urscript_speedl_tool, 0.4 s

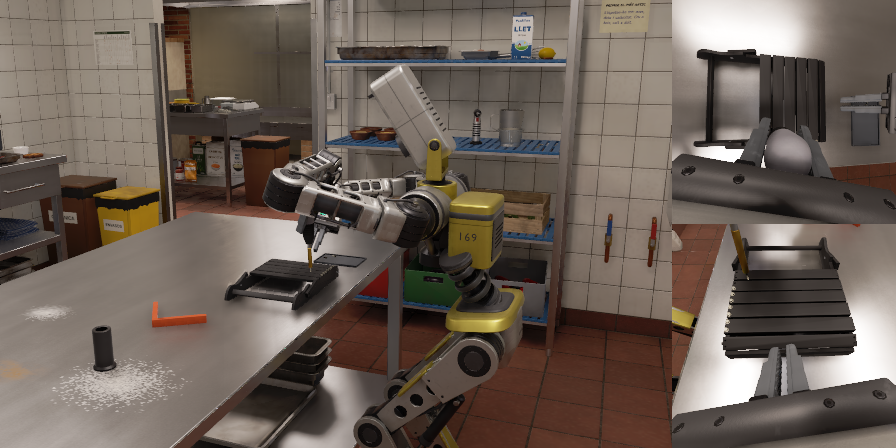R -74 576 2028, -30 69 -66, -95 -18 25, 8. L -89 467 1854, -32 89 32, 55 -10 83, 34. Base. Camera 653, 0 24 97, 100 1 0

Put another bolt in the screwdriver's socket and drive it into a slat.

speedl(in_tool([-0.145, -0.016, -0.119, 0.59, -1.01, -1.06]), a=5) # right
rq_move(234) # right
speedl(in_tool([-0.051, 0.037, -0.019, 0.20, -0.02, 0.09]), a=5) # left
rq_move(198) # left
set_base([0.000, 0.000, 0.000])
